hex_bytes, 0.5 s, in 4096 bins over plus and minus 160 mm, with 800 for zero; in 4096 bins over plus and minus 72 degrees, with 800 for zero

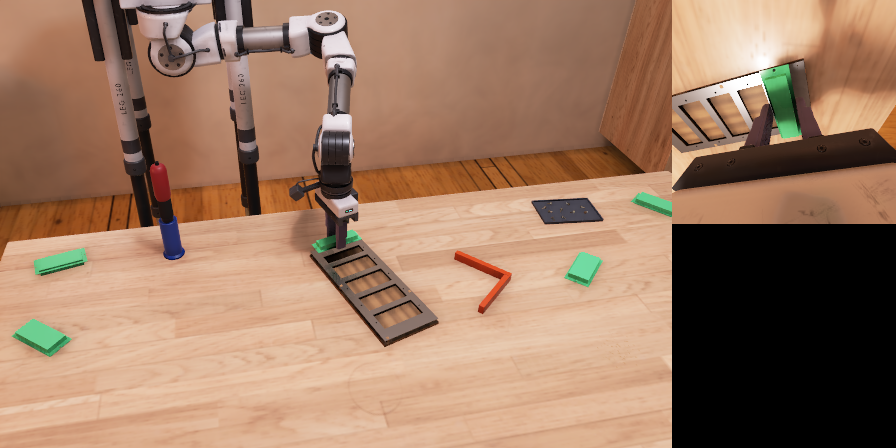R 3 829 1080, 0 100 0, -47 0 88, 33. Base. Camera 894, 0 59 81, 100 0 0

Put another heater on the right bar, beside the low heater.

D5485F7907FE7F891A556800800800
